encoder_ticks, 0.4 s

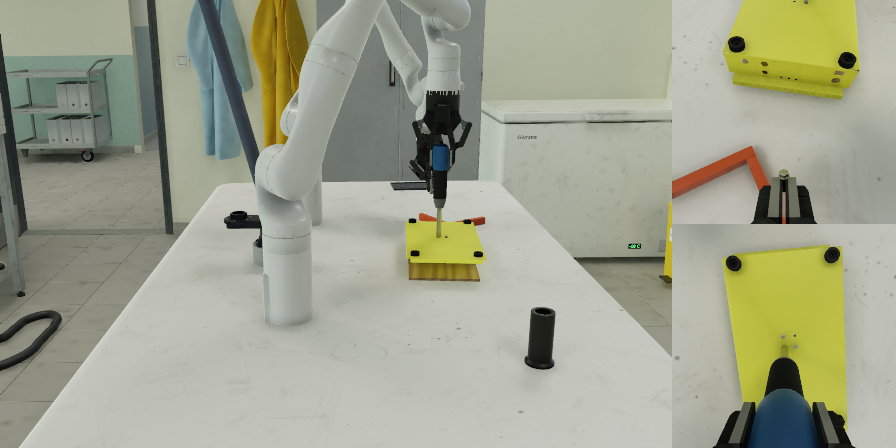R joints 30 26 -22 86 10 70 26, 389 -2 1012, 0 0 -100, 99 -17 0, 37. L joints -51 42 -36 116 -20 45 121, 411 301 874, 0 -64 -77, -100 -6 5, 2. Camera 166 -1569 1303, -1 96 -28, 100 1 -1
2389,2342,1793,3026,2163,2847,2348,37,1470,2524,1634,3367,1818,2557,3429,2

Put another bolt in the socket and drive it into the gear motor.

2389,2344,1794,3034,2165,2838,2347,0,1492,2556,1573,3390,1772,2505,3459,0
